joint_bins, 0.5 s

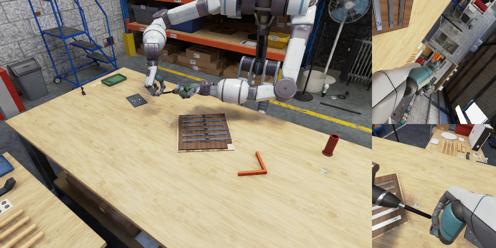R joints 36 73 -32 110 68 -65 53, 570 -416 141, -28 36 -89, 88 -27 -39, 0, tips 24 49 133, 28 65 135, 9 55 84. L joints 55 7 -84 90 -77 -66 -97, 633 -253 295, 44 -35 83, -88 -1 47, 0, tips 85 -117 98, 32 -63 101, 7 -58 96. Torso joints 524. Base. Camera 1591 313 844, -70 -39 -60, -47 88 -3

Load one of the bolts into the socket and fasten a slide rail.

122 132 129 129 125 139 131 0 128 128 128 128 128 128 128 128 128 128 128 128 128 128 128 128 0 128 128 128 128 128 128 128 128 128 128 128 128 128
